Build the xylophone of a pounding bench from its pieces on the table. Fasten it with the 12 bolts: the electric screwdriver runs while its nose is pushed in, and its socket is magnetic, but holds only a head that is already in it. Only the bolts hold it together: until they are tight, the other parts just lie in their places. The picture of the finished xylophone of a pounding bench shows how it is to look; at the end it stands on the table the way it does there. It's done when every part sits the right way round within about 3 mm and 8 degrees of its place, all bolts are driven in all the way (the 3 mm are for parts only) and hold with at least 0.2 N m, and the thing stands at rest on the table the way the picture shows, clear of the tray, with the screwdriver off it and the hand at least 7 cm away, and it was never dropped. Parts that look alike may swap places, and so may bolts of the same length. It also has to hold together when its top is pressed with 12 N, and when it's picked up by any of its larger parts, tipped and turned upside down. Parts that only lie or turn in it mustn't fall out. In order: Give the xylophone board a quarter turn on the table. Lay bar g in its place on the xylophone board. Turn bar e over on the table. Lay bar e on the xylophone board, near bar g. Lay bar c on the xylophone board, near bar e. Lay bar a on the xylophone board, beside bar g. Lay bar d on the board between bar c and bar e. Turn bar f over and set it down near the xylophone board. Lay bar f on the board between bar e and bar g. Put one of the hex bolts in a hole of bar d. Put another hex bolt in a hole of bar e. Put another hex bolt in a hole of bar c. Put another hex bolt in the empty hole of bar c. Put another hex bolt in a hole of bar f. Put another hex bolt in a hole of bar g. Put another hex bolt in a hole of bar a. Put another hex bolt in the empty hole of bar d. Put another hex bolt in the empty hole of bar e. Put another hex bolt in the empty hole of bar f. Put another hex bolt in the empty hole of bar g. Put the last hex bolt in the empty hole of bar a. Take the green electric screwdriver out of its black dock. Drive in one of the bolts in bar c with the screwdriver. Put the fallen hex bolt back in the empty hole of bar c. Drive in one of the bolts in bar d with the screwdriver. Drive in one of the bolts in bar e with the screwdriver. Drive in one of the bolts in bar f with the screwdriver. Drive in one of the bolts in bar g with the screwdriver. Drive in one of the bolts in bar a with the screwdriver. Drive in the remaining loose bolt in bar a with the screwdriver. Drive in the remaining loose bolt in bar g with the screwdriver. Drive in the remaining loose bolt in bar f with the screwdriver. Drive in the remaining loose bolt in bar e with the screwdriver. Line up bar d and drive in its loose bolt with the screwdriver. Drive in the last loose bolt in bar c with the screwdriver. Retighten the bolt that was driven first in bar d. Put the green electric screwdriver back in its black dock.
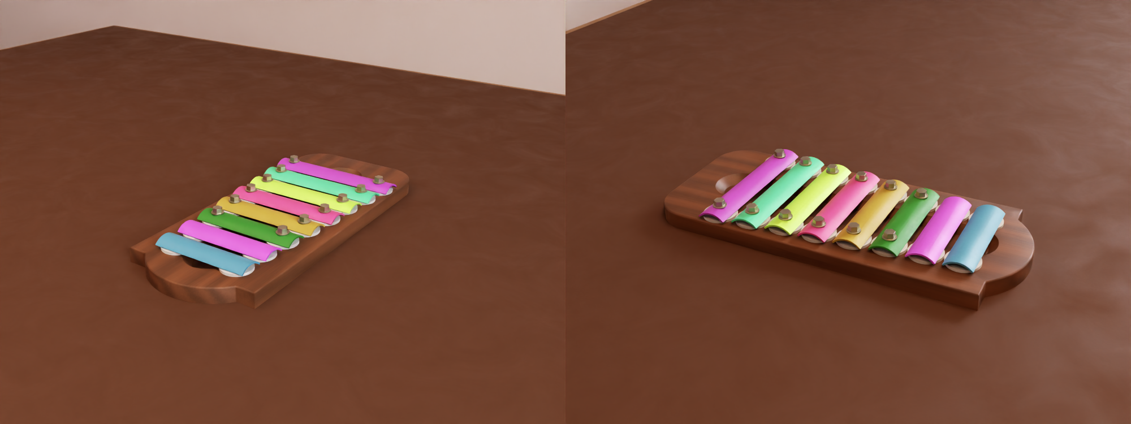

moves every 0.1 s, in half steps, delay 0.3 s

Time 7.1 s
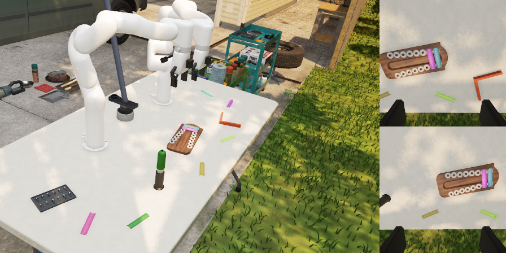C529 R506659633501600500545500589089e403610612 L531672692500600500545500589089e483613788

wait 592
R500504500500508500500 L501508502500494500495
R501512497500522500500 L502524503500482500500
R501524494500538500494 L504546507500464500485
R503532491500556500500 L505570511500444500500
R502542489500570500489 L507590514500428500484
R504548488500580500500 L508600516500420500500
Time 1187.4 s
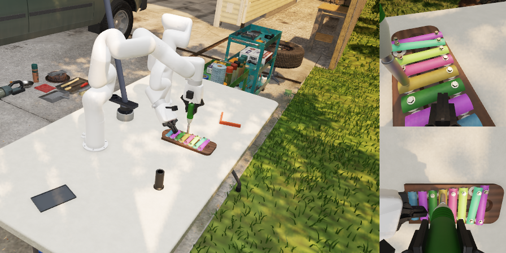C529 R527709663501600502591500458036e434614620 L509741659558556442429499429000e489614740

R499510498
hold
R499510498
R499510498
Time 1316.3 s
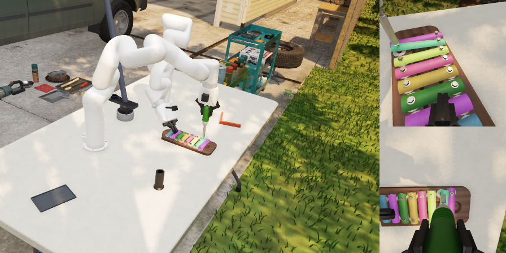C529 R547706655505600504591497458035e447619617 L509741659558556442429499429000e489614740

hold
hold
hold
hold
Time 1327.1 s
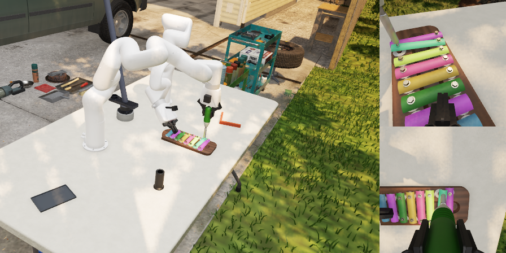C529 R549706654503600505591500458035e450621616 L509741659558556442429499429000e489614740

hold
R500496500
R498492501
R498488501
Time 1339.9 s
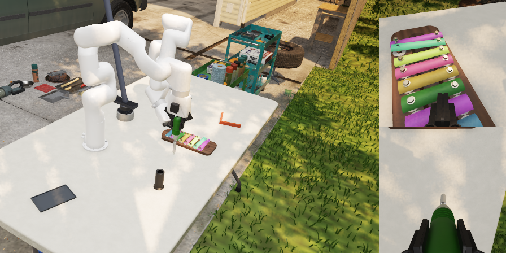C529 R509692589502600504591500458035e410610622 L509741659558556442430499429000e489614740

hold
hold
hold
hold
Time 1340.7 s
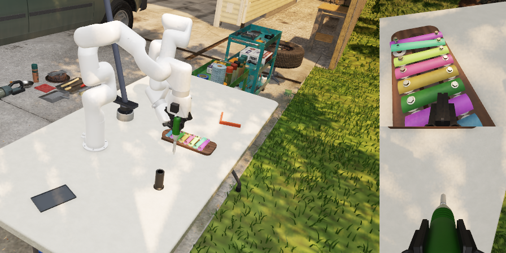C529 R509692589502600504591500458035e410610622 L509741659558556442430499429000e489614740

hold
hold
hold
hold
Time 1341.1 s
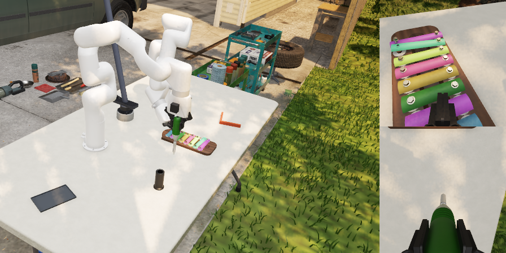C529 R509692589502600504591500458035e410610622 L509741659558556442430499429000e489614740

hold
hold
hold
hold
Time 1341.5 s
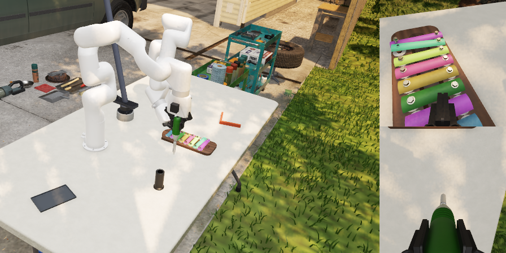C529 R509692589502600504591500458035e410610622 L509741659558556442430499429000e489614740

hold
hold
hold
hold
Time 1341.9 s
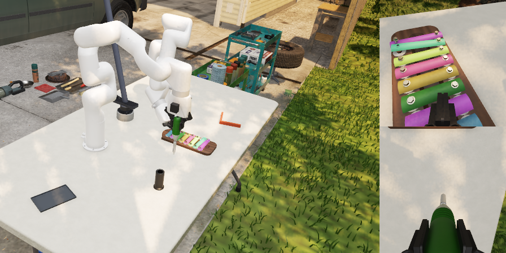C529 R509692589502600504591500458035e410610622 L509741659558556442430499429000e489614740

hold
hold
hold
hold
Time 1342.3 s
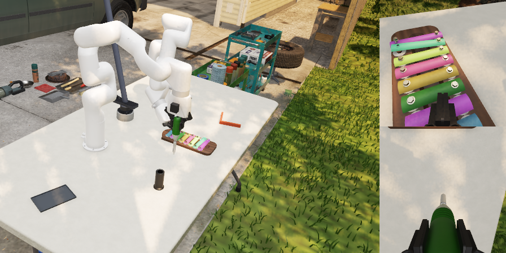C529 R509692589502600504591500458035e410610622 L509741659558556442430499429000e489614740

hold
hold
hold
hold
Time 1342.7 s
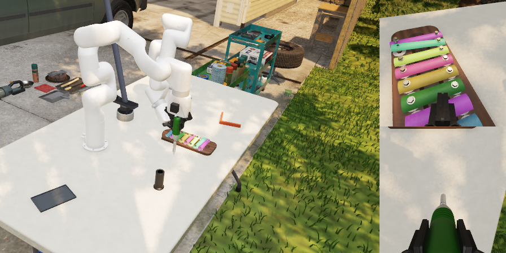C529 R509692589502600504591500458035e410610622 L509741659558556442430499429000e489614740

hold
hold
hold
hold
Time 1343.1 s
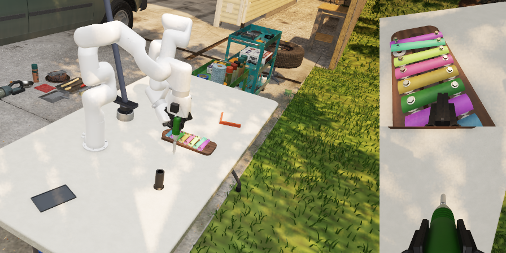C529 R509692589502600504591500458035e410610622 L509741659558556442430499429000e489614740

hold
hold
hold
hold
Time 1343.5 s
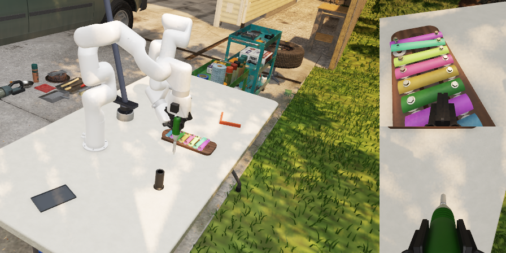C529 R509692589502600504591500458035e410610622 L509741659558556442430499429000e489614740

hold
hold
hold
hold
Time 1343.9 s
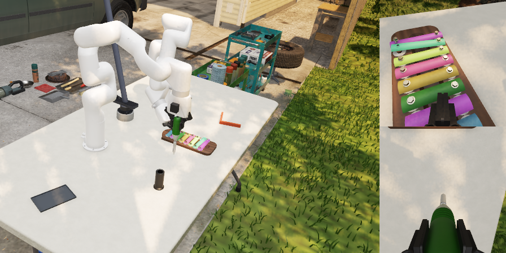C529 R509692589502600504591500458035e410610622 L509741659558556442430499429000e489614740

hold
hold
hold
hold
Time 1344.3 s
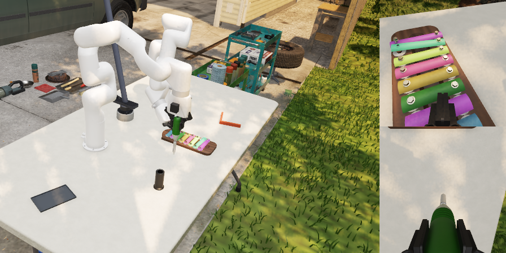C529 R509692589502600504591500458035e410610622 L509741659558556442430499429000e489614740

hold
hold
hold
hold
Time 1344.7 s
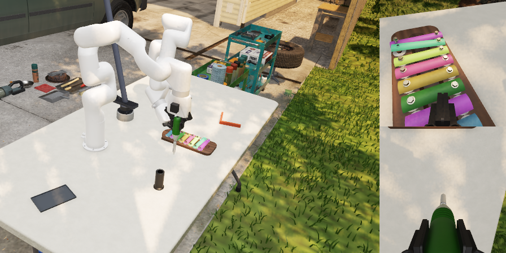C529 R509692589502600504591500458035e410610622 L509741659558556442430499429000e489614740

hold
hold
hold
hold
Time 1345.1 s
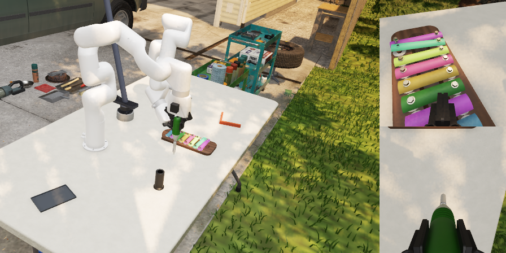C529 R509692589502600504591500458035e410610622 L509741659558556442430499429000e489614740

hold
hold
hold
hold
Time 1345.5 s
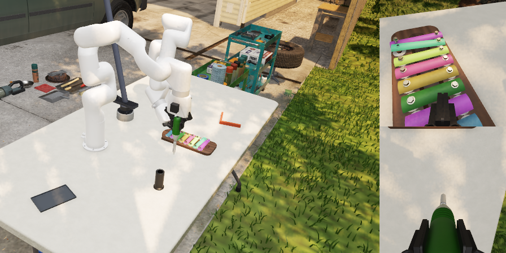C529 R509692589502600504591500458035e410610622 L509741659558556442430499429000e489614740

hold
hold
L502508506
L502498506
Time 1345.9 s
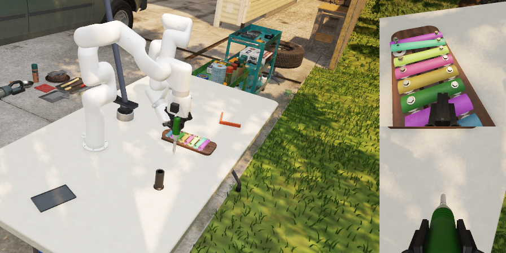C529 R509692589502600504591500458035e410610622 L509741659558556442430499429000e489614740

L502486506
L501474502
L505464497501496502505
L513460498506482506500
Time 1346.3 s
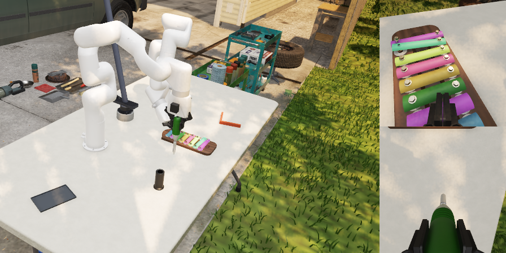C529 R509692589502600504591500458035e410610622 L509740660558557442430500429004e489614740

L526458495512466514512
L538474492515450523500
L548492492517436532509
L550504493515430538500
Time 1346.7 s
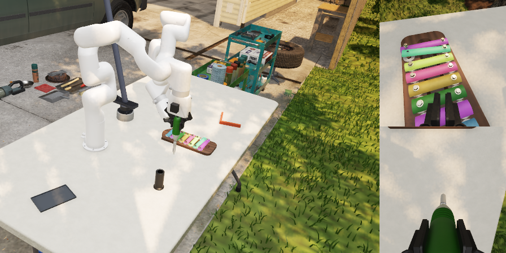C529 R509692589502600504591500458035e410610622 L511733660561560449436500423010e487612747

L549504491511430538510
L548508492507430539500
L547506491502428539510
L547504491496430541500
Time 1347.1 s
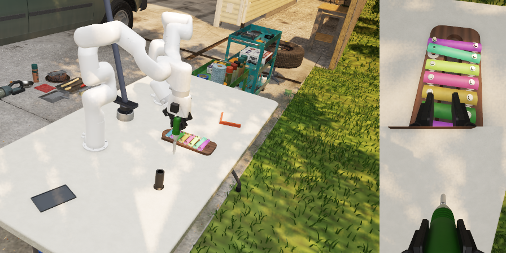C529 R509692589502600504591500458035e410610622 L520731658560579485476499403025e489613745

L547504488490428540510e549518480
L548504490485428536500
L544504487482430534509
L548502485478430532500
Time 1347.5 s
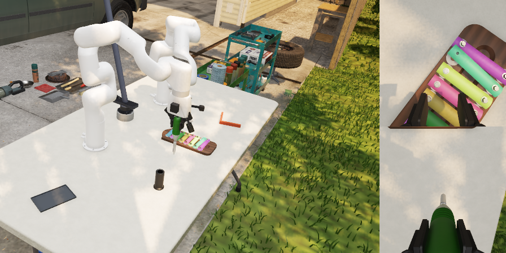C529 R509692589502600504591500458035e410610622 L530732656536593510527499404040e496616738

L544508487477436527505
L532518491479452519500
L520528494486470512500
L509534499493486504500
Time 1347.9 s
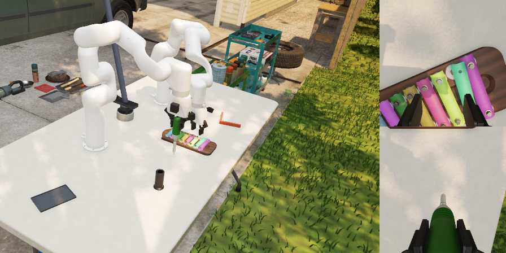C529 R509692589502600504591500458035e410610622 L540733653508599508571500430055e505619736

L503528501
L499516498
L500506500500500500500
hold
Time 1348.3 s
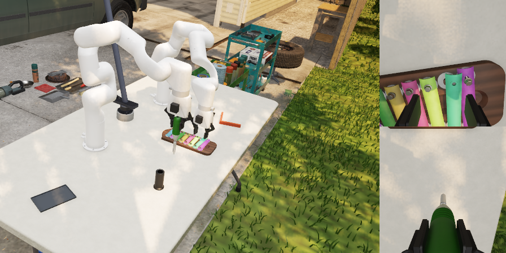C529 R509692589502600504591500458035e410610622 L544738652500600500583500445057e510621735

hold
hold
hold
hold
hold
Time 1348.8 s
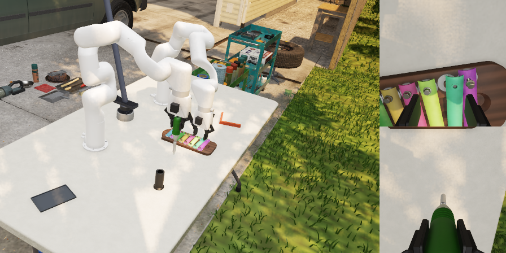C529 R509692589502600504591500458035e410610622 L543740652500600500583500444057e511622734

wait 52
L500504500
L500510500
L500512500
L500512500
L500508500
L498506501
L500504500
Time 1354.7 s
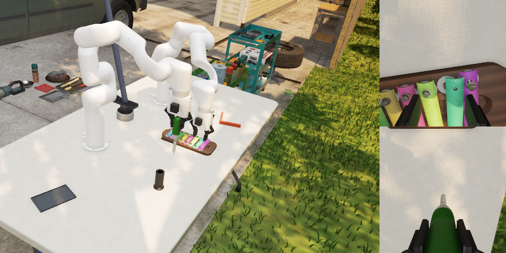C529 R509692589502600504591500458035e410610622 L543741652500600500583500444057e511622734

hold
L500504500
L500502500
L498504501
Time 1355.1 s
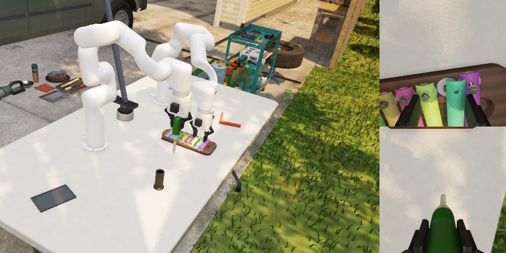C529 R509692589502600504591500458035e410610622 L543743652500600500583500444057e511623733

hold
hold
hold
hold
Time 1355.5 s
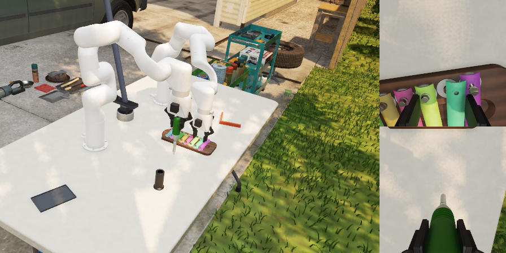C529 R509692589502600504591500458035e410610622 L543743652500600500583500444057e512623733

hold
L500502500498500501495
hold
hold
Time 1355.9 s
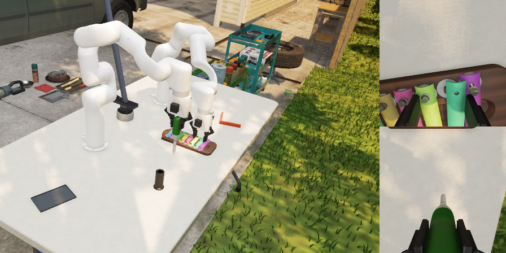C529 R509692589502600504591500458035e410610622 L543743652501600500583500444057e511623733

hold
hold
hold
hold
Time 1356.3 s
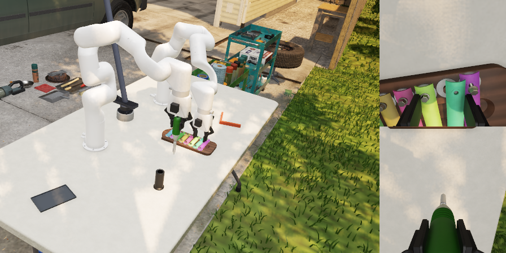C529 R509692589502600504591500458035e410610622 L543743652500600499583499444053e511623733

L498504501500500500496
hold
L500504500500500500494
L501504502500500500504
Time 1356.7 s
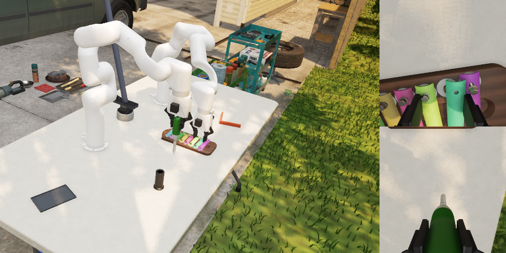C529 R509692589502600504591500458035e410610622 L543743652500600500583500444053e512623733

hold
hold
hold
hold
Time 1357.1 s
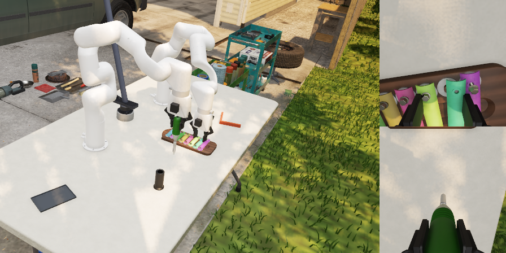C529 R509692589502600504591500458035e410610622 L543743652500600500583500444051e511623733

L503506501500498500504
hold
hold
hold
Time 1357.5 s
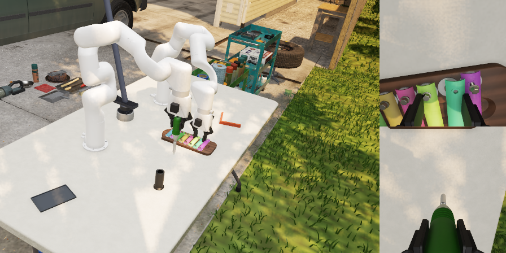C529 R509692589502600504591500458035e410610622 L543743652500600500583500444049e511623733

hold
hold
hold
hold
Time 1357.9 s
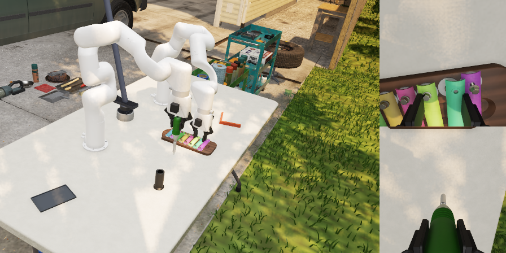C529 R509692589502600504591500458035e410610622 L543743652500600500583500445048e511623733

hold
hold
hold
hold
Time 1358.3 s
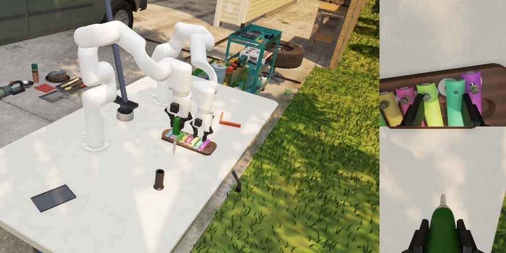C529 R509692589502600504591500458035e410610622 L543742652500600500583500445048e511623733

hold
hold
hold
hold
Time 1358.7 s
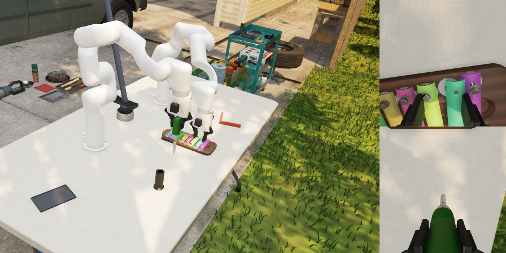C529 R509692589502600504591500458035e410610622 L543742652500600500583500445048e511623733

hold
hold
hold
hold
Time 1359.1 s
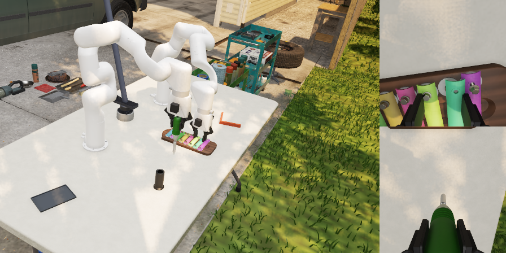C529 R509692589502600504591500458035e410610622 L543742652500600500583500445048e511623733

hold
hold
hold
hold
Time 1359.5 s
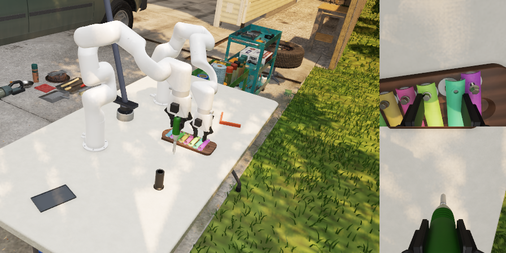C529 R509692589502600504591500458035e410610622 L543742652500600500583500445048e511623733

hold
hold
hold
hold
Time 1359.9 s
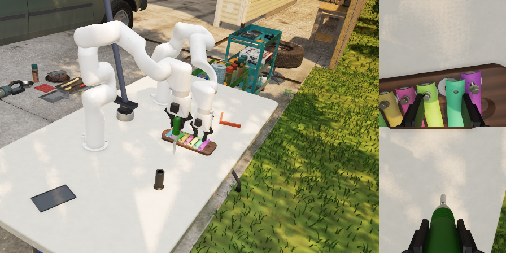C529 R509692589502600504591500458035e410610622 L543742652500600500583500445048e511623733

hold
hold
hold
hold
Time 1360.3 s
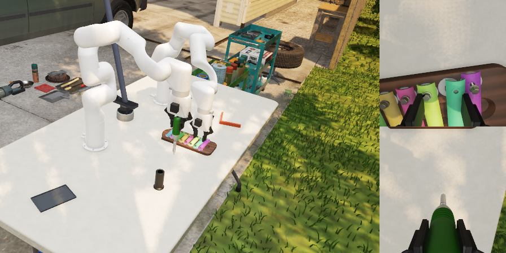C529 R509692589502600504591500458035e410610622 L543742652500600500583500445048e511623733

hold
hold
hold
hold
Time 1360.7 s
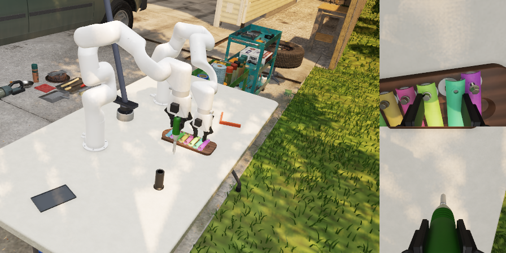C529 R509692589502600504591500458035e410610622 L543742652500600500583500445048e511623733

hold
hold
hold
hold
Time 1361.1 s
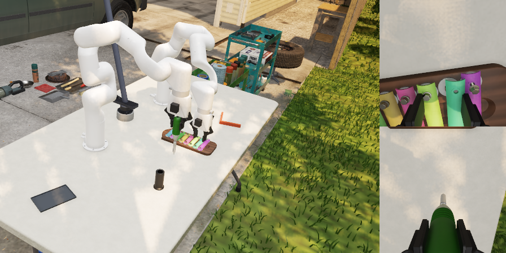C529 R509692589502600504591500458035e410610622 L543742652500600500583500445048e511623733

hold
hold
hold
hold
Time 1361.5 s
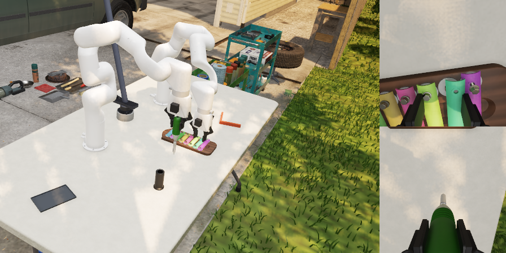C529 R509692589502600504591500458035e410610622 L543742652500600500583500445048e511623733

hold
hold
hold
hold
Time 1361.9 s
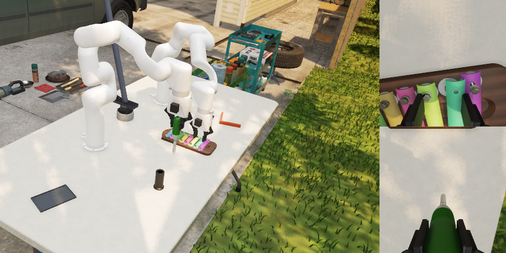C529 R509692589502600504591500458035e410610622 L543742652500600500583500445048e511623733

hold
hold
hold
hold
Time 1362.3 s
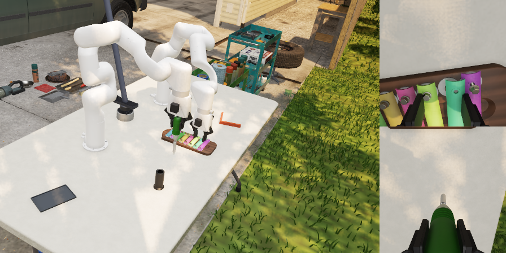C529 R509692589502600504591500458035e410610622 L543742652500600500583500445048e511623733

hold
hold
hold
hold
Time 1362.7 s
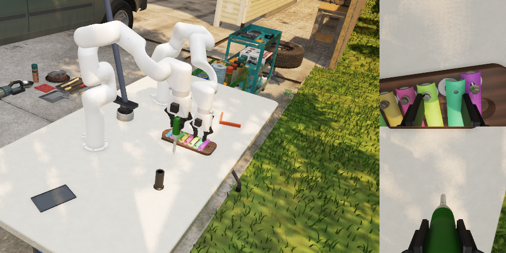C529 R509692589502600504591500458035e410610622 L543742652500600500583500445048e511623733

hold
hold
hold
hold
